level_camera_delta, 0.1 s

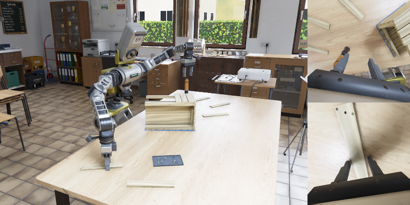R -223 650 1112, 0 100 0, -12 0 99, 52. L 253 371 1928, 0 100 0, -78 0 -63, 58. Base. Camera 662, 0 29 96, 100 0 0

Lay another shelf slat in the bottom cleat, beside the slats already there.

R500500500500500500473 L500500500 B500500500
